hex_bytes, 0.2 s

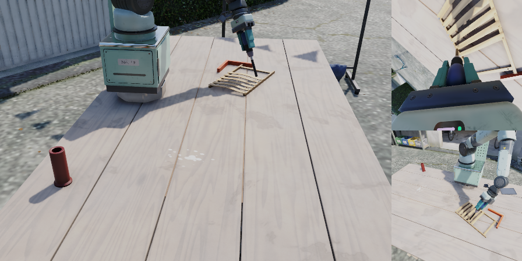R 218 487 1609, 25 87 -42, -50 49 71, 34. Camera 634, 0 48 88, 100 0 0

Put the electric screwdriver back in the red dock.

9DE6D581B7428A7949FF5
